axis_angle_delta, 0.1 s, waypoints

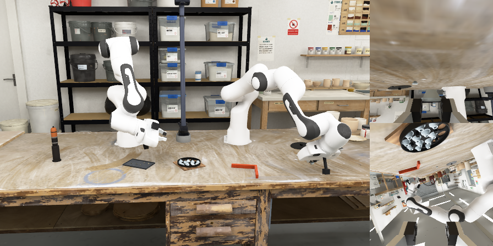R 479 -127 175, -11 93 -35, -95 0 31, 34. L 591 615 66, -67 -11 -73, 14 -99 3, 22. Camera 2013 -113 618, -97 6 -24, 6 100 0

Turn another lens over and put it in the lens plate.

right position: 0.0 0.1 0.0; rotation: -0.99 -0.12 0.10 0.9; gripper: 3.5
left position: -1.7 -7.9 2.0; rotation: -1.00 0.01 0.00 12.6; gripper: 1.7
